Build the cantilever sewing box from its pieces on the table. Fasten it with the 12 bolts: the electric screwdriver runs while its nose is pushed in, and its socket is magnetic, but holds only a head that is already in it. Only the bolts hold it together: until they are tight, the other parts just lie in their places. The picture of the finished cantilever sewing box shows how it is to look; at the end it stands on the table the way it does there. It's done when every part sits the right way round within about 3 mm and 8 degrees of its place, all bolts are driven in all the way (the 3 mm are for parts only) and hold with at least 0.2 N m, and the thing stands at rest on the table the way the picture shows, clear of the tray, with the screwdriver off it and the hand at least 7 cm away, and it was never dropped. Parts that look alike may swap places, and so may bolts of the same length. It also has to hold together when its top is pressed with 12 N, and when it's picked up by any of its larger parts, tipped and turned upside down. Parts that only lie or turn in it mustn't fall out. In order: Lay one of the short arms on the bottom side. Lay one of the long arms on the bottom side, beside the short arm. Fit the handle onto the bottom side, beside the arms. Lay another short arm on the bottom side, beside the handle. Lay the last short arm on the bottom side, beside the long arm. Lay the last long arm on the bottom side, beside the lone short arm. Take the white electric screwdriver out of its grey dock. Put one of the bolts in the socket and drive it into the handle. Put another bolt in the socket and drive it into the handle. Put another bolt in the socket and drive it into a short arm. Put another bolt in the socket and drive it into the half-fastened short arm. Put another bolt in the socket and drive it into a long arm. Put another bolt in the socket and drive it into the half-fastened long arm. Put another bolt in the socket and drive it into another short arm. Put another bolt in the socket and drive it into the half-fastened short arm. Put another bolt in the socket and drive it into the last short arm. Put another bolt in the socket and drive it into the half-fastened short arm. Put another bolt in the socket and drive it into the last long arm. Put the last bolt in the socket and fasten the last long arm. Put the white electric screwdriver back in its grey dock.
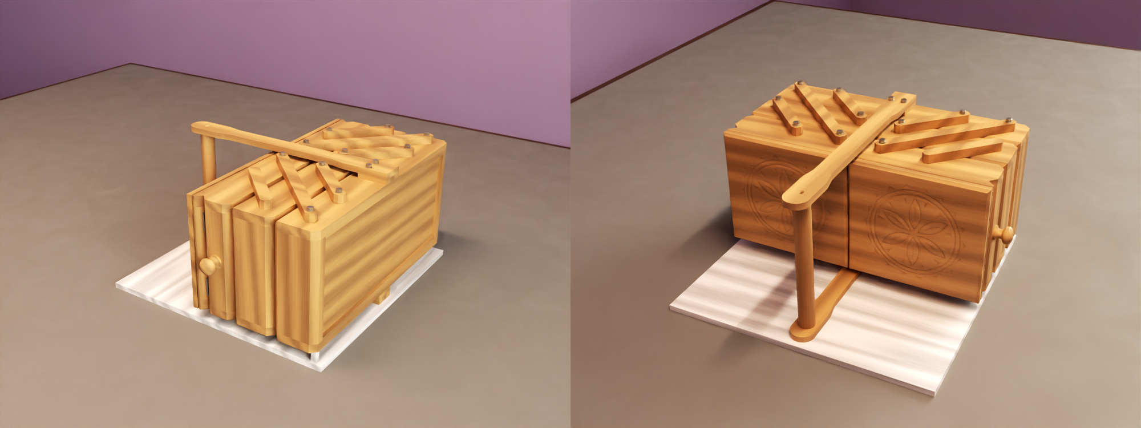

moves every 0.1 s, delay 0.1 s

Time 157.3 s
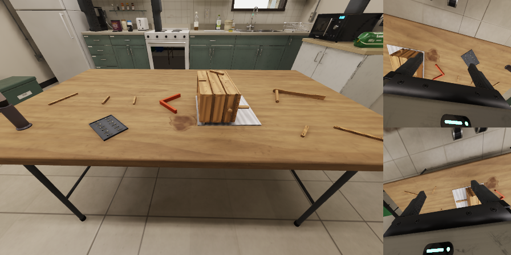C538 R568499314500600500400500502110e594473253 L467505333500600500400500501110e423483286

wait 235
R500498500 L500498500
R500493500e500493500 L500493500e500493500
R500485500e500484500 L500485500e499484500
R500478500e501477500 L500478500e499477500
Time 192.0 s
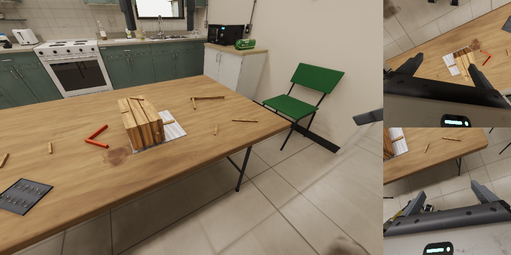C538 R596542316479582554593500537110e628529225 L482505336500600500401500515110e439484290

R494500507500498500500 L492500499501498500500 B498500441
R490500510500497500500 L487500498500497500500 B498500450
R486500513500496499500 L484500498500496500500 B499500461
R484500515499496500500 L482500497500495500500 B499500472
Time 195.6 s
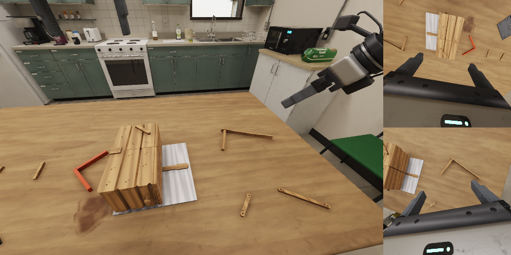C538 R569543338466582546580500559110e623533260 L453507328501600500401501488110e410484280

R513500492501503500500 L513499504500503501500 B511500548
R516500490501504500500 L515500505500504501500e516501506 B509500538
R517499487500504500500 L517500505500505500500 B506500526
R519499486500505500500 L518500506500505500500 B503500514
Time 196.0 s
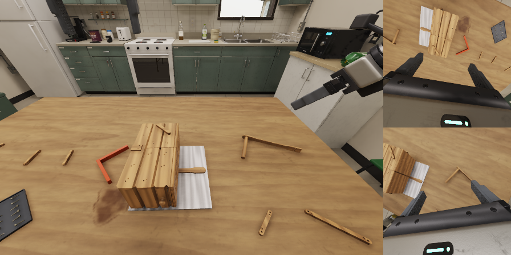C538 R575542334469582548583500555110e626532254 L459505330500600500400500494110e416483282

R520499486500505500500 L520499506500505500500
R518500486500505501500 L519499505500505500500
R513501490 L514500504500504500500
R507501495500502500500 L506501503
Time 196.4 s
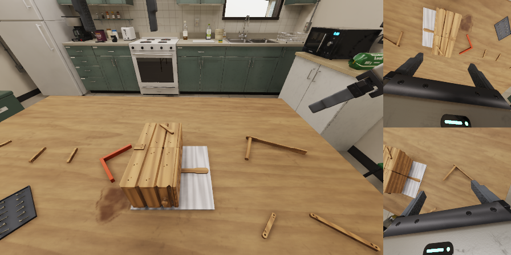C538 R582542329471582550587500550110e628531245 L466505333500600500400500501110e423483285

R502500498 L502500501
hold
hold
R501500500 L501500500
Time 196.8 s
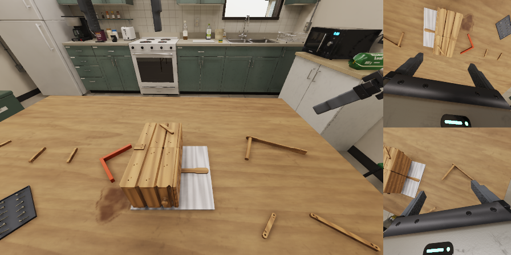C538 R583542328472582550587500549110e628531244 L467505333500600500400500501110e423483286

hold
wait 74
R499501499499501500500
R498504498498502501493
R496510494495504502500
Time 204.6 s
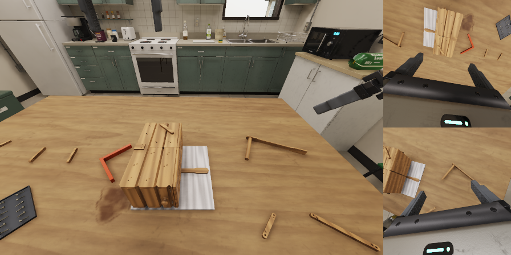C538 R583542328472582550588500548110e628531244 L467505333500600500400500501110e424483286

R494518490492507504482
R490525486489511505500
R487531483486514506486
R485536481483517506500
